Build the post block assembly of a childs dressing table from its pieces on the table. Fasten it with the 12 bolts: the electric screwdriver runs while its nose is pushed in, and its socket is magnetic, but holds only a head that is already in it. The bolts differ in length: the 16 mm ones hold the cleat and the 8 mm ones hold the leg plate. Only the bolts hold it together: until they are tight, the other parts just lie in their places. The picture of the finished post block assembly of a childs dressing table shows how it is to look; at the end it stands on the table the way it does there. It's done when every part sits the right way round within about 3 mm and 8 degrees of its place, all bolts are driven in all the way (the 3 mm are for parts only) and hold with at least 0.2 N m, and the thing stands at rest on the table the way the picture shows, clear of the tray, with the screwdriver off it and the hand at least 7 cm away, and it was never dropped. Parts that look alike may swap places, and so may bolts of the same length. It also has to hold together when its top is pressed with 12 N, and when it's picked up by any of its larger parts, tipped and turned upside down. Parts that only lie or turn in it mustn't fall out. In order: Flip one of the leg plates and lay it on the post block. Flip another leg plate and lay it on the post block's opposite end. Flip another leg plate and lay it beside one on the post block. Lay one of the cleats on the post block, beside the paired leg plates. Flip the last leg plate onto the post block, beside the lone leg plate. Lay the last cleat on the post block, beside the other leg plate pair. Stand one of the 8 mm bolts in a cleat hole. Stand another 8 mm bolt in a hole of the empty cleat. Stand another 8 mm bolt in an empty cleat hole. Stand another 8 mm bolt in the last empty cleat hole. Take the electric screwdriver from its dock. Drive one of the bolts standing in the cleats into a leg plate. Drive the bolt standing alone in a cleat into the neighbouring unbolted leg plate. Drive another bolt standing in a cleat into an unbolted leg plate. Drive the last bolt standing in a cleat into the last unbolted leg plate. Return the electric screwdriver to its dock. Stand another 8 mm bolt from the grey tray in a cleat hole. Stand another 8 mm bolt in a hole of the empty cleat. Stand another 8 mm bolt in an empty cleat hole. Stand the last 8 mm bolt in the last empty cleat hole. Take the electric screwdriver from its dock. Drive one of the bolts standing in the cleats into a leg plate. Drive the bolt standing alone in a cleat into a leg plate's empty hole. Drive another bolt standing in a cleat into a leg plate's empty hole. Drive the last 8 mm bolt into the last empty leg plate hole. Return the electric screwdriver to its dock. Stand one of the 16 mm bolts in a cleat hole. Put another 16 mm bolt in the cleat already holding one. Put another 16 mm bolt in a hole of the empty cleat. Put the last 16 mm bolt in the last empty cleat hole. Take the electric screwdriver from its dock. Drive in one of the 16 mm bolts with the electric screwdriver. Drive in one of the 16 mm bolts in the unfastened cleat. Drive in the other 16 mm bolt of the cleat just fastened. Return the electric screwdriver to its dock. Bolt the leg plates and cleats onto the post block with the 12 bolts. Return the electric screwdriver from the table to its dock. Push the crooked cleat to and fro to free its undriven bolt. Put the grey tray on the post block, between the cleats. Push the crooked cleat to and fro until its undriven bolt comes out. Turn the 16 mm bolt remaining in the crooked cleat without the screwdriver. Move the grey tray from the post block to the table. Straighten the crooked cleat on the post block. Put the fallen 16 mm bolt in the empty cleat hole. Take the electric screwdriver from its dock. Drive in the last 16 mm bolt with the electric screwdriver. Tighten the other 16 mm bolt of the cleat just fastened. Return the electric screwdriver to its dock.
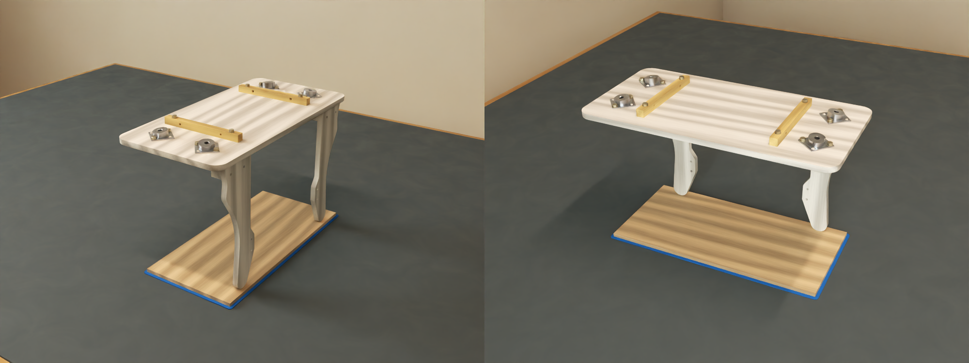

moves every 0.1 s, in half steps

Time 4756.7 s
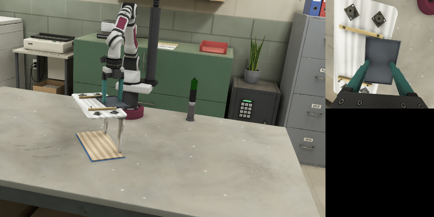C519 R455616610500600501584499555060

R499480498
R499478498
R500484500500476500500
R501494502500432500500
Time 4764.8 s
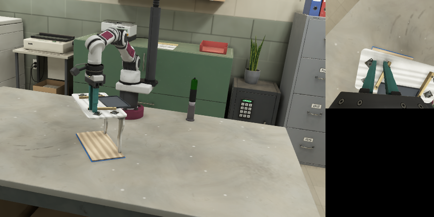C519 R442617576499600501442499581019

hold
hold
hold
hold
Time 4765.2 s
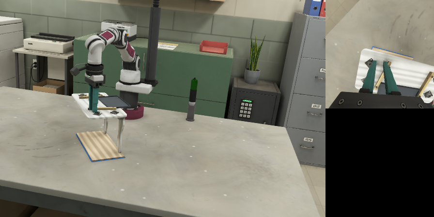C519 R442617576499600501442499581019

hold
hold
hold
hold
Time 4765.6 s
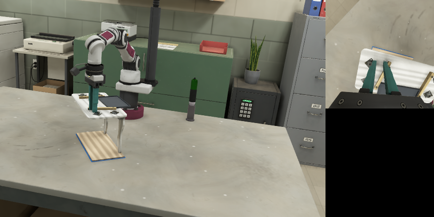C519 R442617576499600501442499581019

hold
hold
R498500501500496500490
hold
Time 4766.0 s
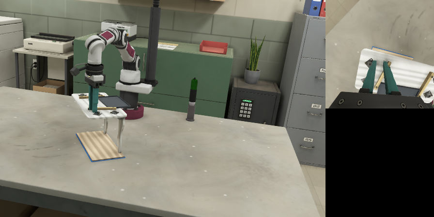C519 R442617576499600501442499581019

hold
hold
R500496500
R500488500
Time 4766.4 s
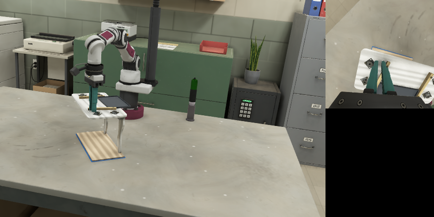C519 R441617576499600501440499580009

R500482500
R502480499
R500484500500510500500
R500492500500528500500
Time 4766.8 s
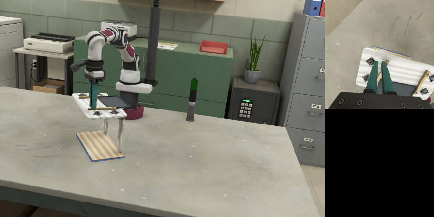C519 R441613576499600501442499582009

R505498496500532500500
R512498493500518500500
R514498492500506500540
R508498497500500500540
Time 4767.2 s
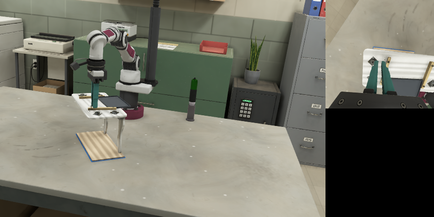C519 R443612575499600501455499589013

R502500499500500500540
R500500500500500500540
R500500500500500500538
hold
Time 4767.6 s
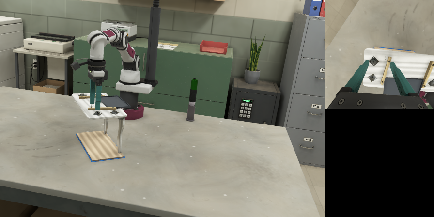C519 R444612575499600501455499589063

hold
hold
R499506498
R499516498
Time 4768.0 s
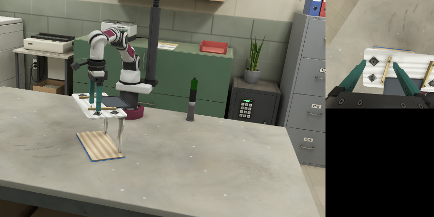C519 R444613575499600501455499589080

R499522498
R502520499
R500516500
R500512500
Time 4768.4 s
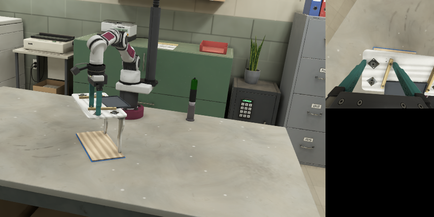C519 R444617575499600501455499589080

hold
R500502500
hold
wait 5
R500500500500500500492
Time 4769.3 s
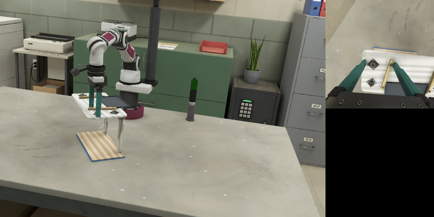C519 R443618575499600501455499589080

hold
hold
hold
R500500500500500500483
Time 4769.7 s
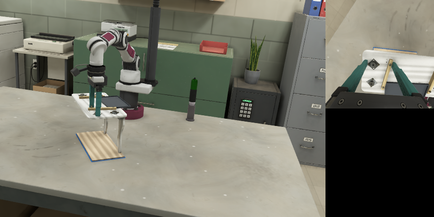C519 R444618575499600501455499589072

hold
R500502503
R500502500
hold
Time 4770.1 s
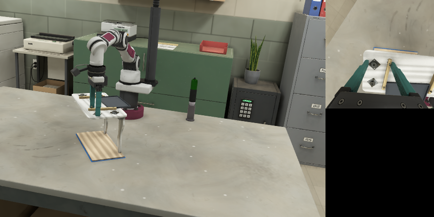C519 R444618574499600500455500589065

R500500500
R502500499
hold
hold
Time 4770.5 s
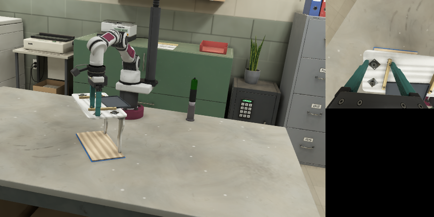C519 R444618574499600500455499589065

hold
hold
hold
hold
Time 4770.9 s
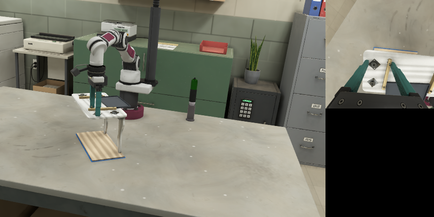C519 R444618574499600500455499590065

hold
hold
hold
hold
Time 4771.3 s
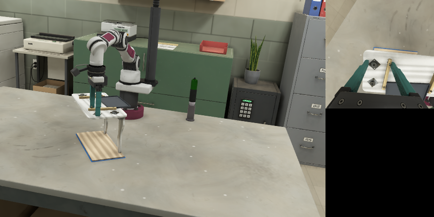C519 R444618574499600500456499590065

R502500499501498502514
R502500499501498502510
hold
hold
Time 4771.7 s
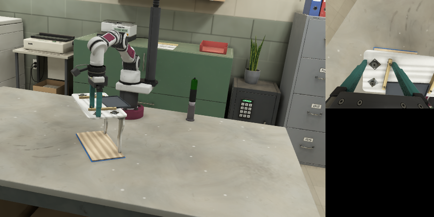C519 R444618574499600501455499589075

R500498500
R500490500
R498482501
R498476501
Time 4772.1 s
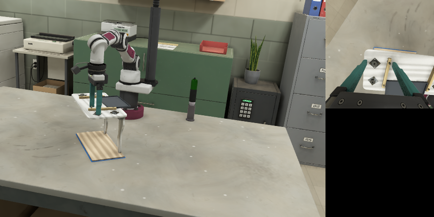C519 R444616574499600501455499589075

R500478500500506500500
R500486500500544500500
R500496500500586500484
R500500500500608500500
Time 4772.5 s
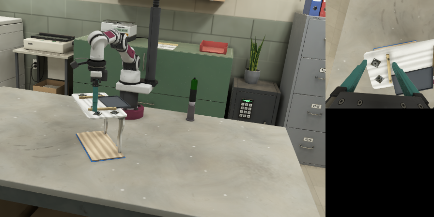C519 R444613574499600501494499600075

R502500499500612500500
R502500499500612500500
R502500506500606500500
R511500532500576500500
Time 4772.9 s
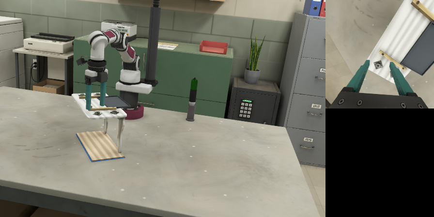C519 R444613575499600501565500576059

R523498558500540500500
R529498576500524500500
R531500582502522499500
R532500586502520499500
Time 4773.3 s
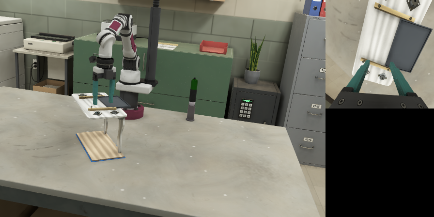C519 R450613591500600500579500562059

R532498586502520499500
R532496586502520499500
R530498585503522500500
R521500562504516499500
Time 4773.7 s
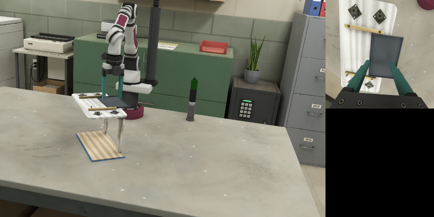C519 R456613608499600499587501549059

R510500530
R503506508
R501516502
R500520500
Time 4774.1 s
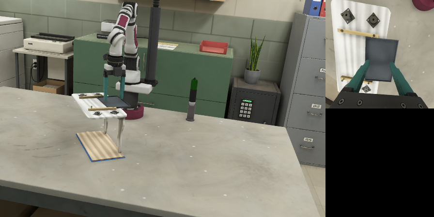C519 R457614610500600501588500548059

R500516500
R500512500
R500508500
R500506500
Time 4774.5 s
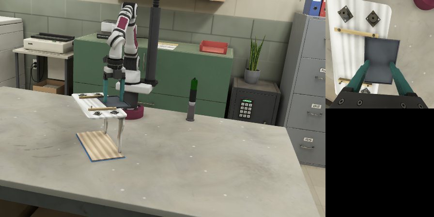C519 R457617610500600501588499548059

hold
hold
hold
hold
hold
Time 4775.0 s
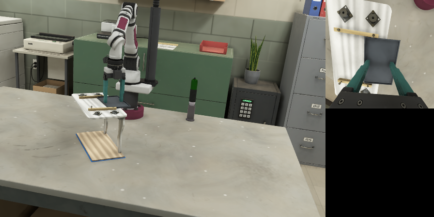C519 R457617610500600501588500548059

hold
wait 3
R502500499500500500520
hold
hold
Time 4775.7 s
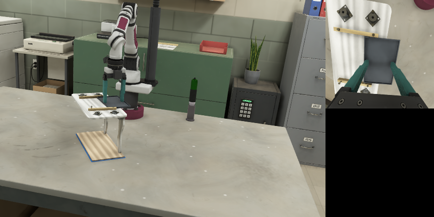C519 R457617610500600501588500548065

hold
hold
hold
hold
hold
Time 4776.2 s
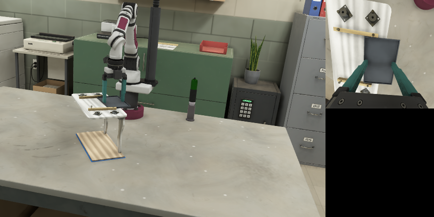C519 R457617610500600501588500548070

hold
hold
hold
hold
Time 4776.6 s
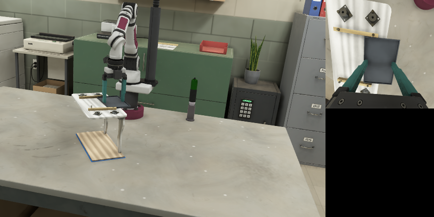C519 R457617610500600501588500548070

hold
hold
hold
hold
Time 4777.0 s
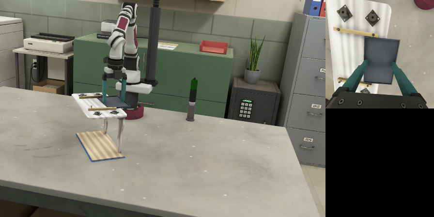C519 R457617610500600501588500548070

hold
hold
hold
hold
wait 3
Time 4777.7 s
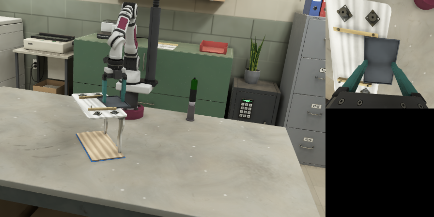C519 R457617610500600501588500548070

hold
hold
hold
hold
hold
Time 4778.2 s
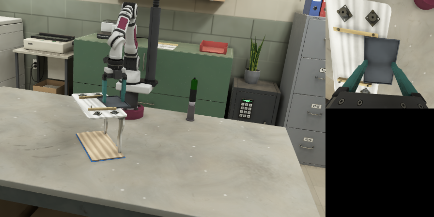C519 R457617610500600501588500548070

hold
hold
hold
hold
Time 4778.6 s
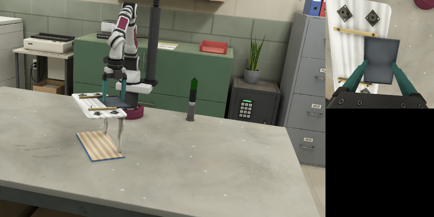C519 R457617610500600501588500548070

hold
hold
hold
hold
hold
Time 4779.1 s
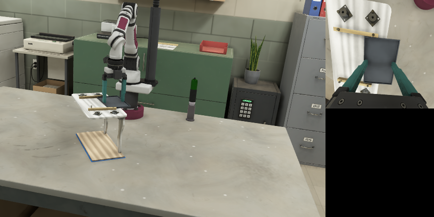C519 R457617610500600501588500548070

hold
hold
hold
hold
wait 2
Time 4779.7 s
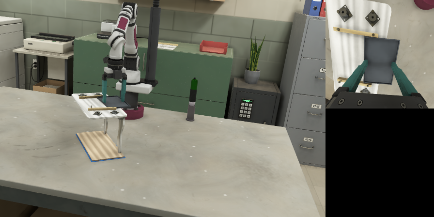C519 R457617610500600501588500548070

hold
hold
hold
hold
hold
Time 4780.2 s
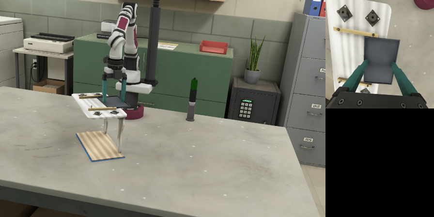C519 R457617610500600501588500548070

hold
hold
hold
hold
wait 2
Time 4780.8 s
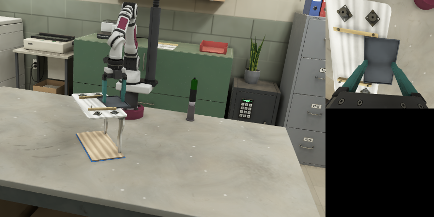C519 R457617610500600501588500548070

hold
hold
hold
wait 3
R499500498500498500500
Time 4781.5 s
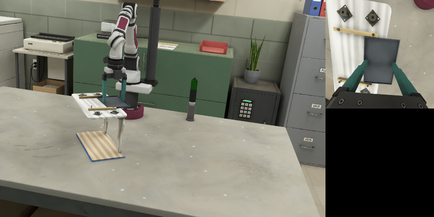C519 R457617610500600501588500548070

R498500497500496500500
R496500495500494500500
R495502496500492500500
R494500499500490500500
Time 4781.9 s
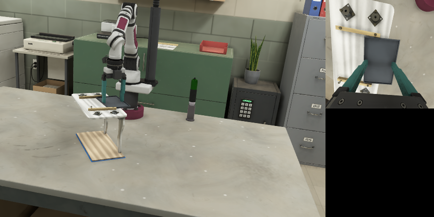C519 R456617610500600501586499551070

R494500499500490500500
hold
hold
hold
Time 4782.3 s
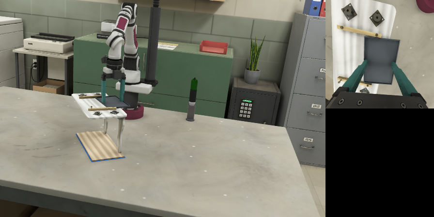C519 R456617610500600501585499553070

hold
hold
hold
hold
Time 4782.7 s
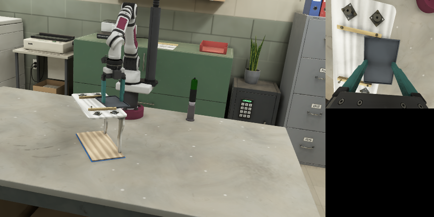C519 R456617610500600501585499553070

hold
hold
hold
hold
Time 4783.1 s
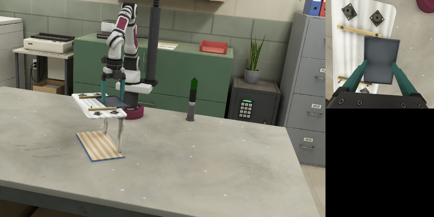C519 R456617610500600501585499553070

hold
hold
R496500498500494500490
hold
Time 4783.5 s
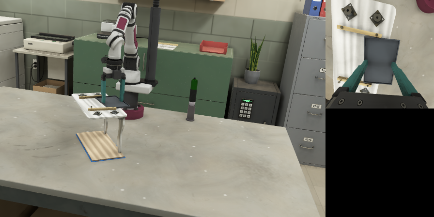C519 R456617610500600501585499553070

hold
hold
R500496500
R501488502
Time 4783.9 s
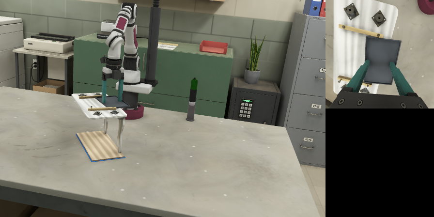C519 R455617610500600501584499555060

R500480500
R500476500
R500482500500476500500
R500492500500432500500
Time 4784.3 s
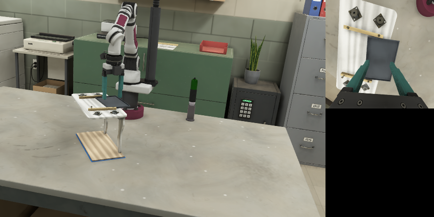C519 R455613610500600501580499560060

R500498500500400500460
R501500502500390500460
R501500502500388500460
R500498500500386500460
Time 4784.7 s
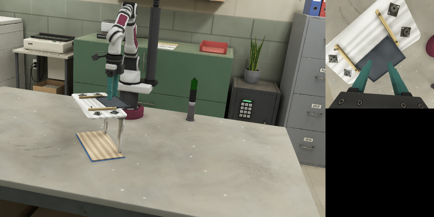C519 R456613610499600501516499599039

R492498483499406498461
R480500453499438498500
R470502430500462500500
R468502419498472501500
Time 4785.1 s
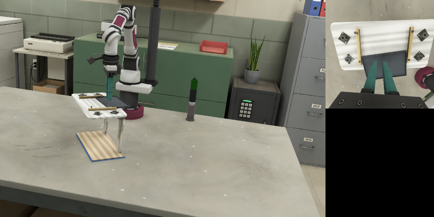C519 R452612601500600502466498594008

R465500416498474501500
R465498416498472501500
R466498418498472501500
R465500416497472500500
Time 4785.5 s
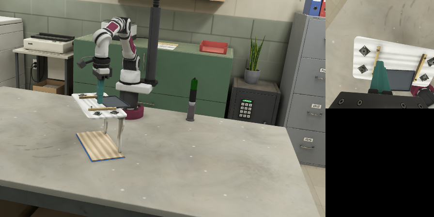C519 R446612584499600502448498585000

R474502435497480500500
R486504468496490501500
R494506489
R498512497
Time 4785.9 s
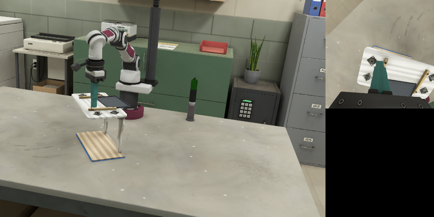C519 R442612576499600501440499580000

R499516498
R499516498
R499512498
R500512500
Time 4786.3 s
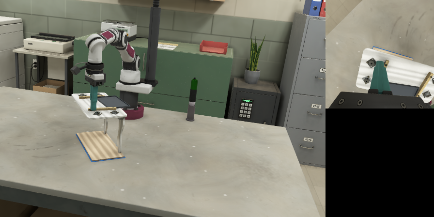C519 R442616575499600501440499580000

hold
R500502500
hold
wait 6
R500502500
